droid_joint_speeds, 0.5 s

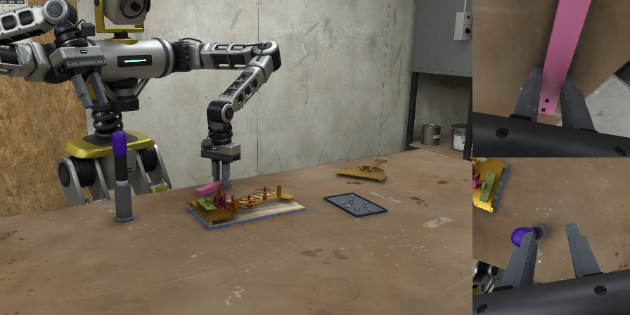R joints 127 78 -103 126 -84 84 34, 397 -288 297, 41 11 -91, 25 -97 0, 33. L joints 93 29 -121 110 -98 61 3, 370 106 15, -1 0 -100, -98 -18 1, 21. Torso joints 367. Base. Camera 1396 -805 450, -70 67 -25, 69 72 -1

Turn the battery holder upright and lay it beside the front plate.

[0.00, 0.00, 0.00, 0.00, 0.00, 0.00, 0.00, 0.70, 0.04, 0.49, 0.26, 0.19, 0.18, -0.33, -0.15, 1.00, 0.000, 0.000, 0.000, 0.000]
